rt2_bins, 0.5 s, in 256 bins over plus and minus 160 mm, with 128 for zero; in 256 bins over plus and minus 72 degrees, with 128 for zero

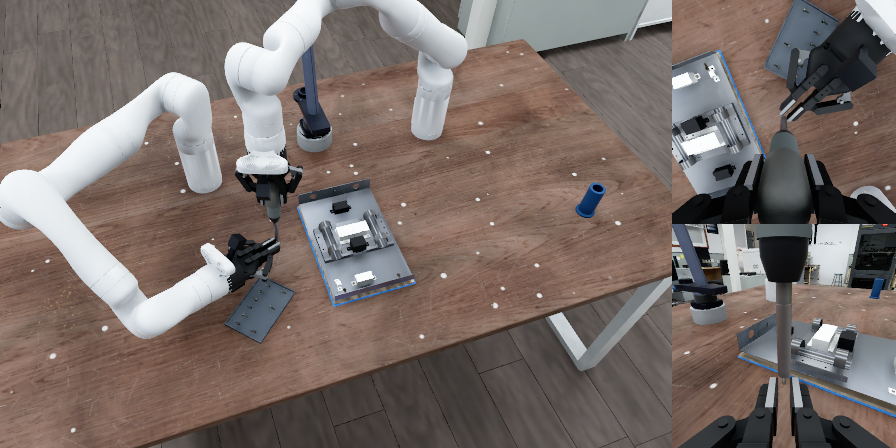R 392 -231 82, -46 86 -22, 88 47 0, 10. L 380 -208 243, 0 0 -100, -34 -94 0, 34. Camera 1131 -337 1096, -58 21 -78, 32 95 1

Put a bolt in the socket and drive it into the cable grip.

0 132 120 130 128 128 128 225 129 129 134 128 128 128 254
